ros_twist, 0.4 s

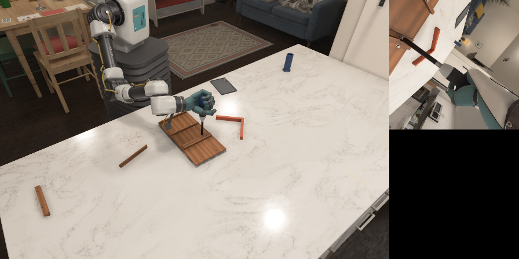R 680 -234 188, 96 25 -11, -26 96 -9, 0, tips 35 61 104, 20 35 71, 5 34 70, -9 31 66, -23 36 55. Base. Camera 1074 -971 832, -42 61 -67, 83 56 -1

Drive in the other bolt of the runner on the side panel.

twist: {linear: {x: 0.004, y: 0.000, z: -0.010}, angular: {x: 0.00, y: 0.00, z: 0.00}}
gripper: {position: 0.000}
thumb: {thumb_x: 0.000, thumb_y: 0.000, thumb_z: 0.000}
index: {index_x: 0.000, index_y: 0.000, index_z: 0.000}
middle: {middle_x: 0.000, middle_y: 0.000, middle_z: 0.000}
ring: {ring_x: 0.000, ring_y: 0.000, ring_z: 0.000}
little: {little_x: 0.000, little_y: 0.000, little_z: 0.000}
cmd_vel: {linear: {x: 0.000, y: 0.000}, angular: {z: 0.000}}
